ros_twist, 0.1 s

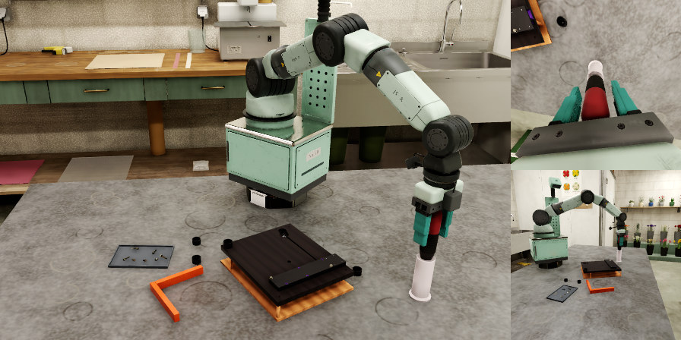R 202 560 163, 0 0 -100, -95 33 0, 56. Camera 1141 840 712, -71 -58 -40, -63 78 0

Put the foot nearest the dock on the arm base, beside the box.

twist: {linear: {x: 0.011, y: -0.003, z: 0.085}, angular: {x: 0.00, y: 0.00, z: 0.00}}
gripper: {position: 0.056}
